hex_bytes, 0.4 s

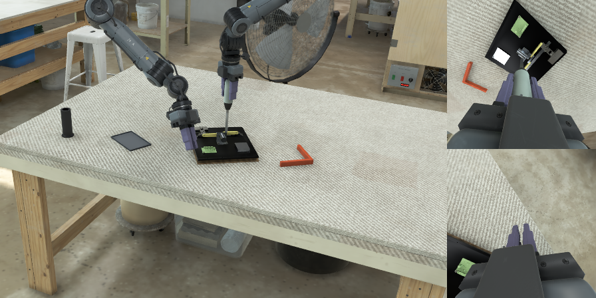R -65 775 1547, 28 82 -50, -69 -19 -70, 11. L 59 680 1806, 1 100 0, -61 0 79, 35. Base. Camera 1663, 3 45 89, 100 -6 0

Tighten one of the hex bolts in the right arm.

800800800800800800E327D98098008048028AEFED800800800
